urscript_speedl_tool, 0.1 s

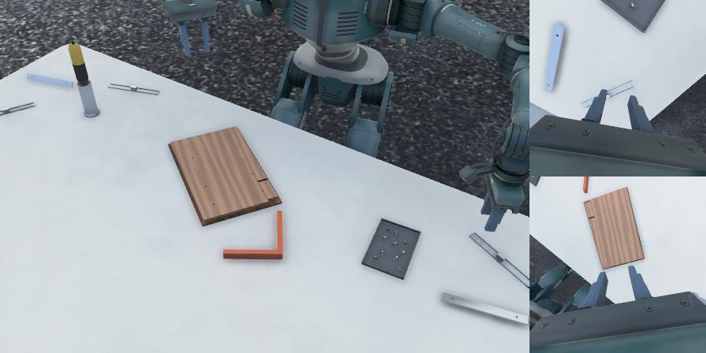R -162 649 1148, 11 95 -29, -94 1 -33, 38. L 485 824 752, 0 100 0, 14 0 99, 38. Base. Camera 1692, 0 68 73, 100 -1 0

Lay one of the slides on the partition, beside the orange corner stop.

speedl(in_tool([0.000, 0.000, 0.000, 0.00, 0.00, 0.00]), a=5) # right
rq_move(168) # right
speedl(in_tool([0.000, 0.000, 0.000, 0.00, 0.00, 0.00]), a=5) # left
rq_move(167) # left
set_base([0.052, 0.146, -0.19])
